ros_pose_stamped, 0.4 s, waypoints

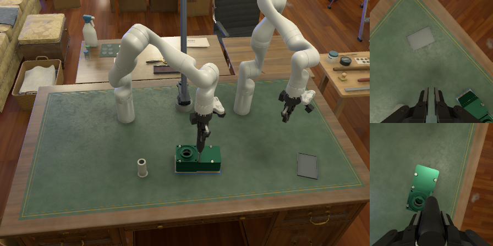R 472 14 273, 0 0 -100, 98 17 0, 36. L 426 405 291, 0 0 -100, 71 -71 0, 10. Camera 1457 -208 1349, -70 10 -71, 12 99 2
right_pose: {position: {x: 0.4717, y: 0.0141, z: 0.2726}, orientation: {x: 0.643, y: 0.766, z: 0.002, w: 0.001}}
right_gripper: {position: 0.0357}
left_pose: {position: {x: 0.4261, y: 0.4048, z: 0.2908}, orientation: {x: 0.924, y: 0.383, z: 0.002, w: 0.001}}
left_gripper: {position: 0.0100}

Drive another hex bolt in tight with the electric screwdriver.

right_pose: {position: {x: 0.4717, y: 0.0141, z: 0.2674}, orientation: {x: 0.643, y: 0.766, z: 0.004, w: 0.001}}
right_gripper: {position: 0.0000}
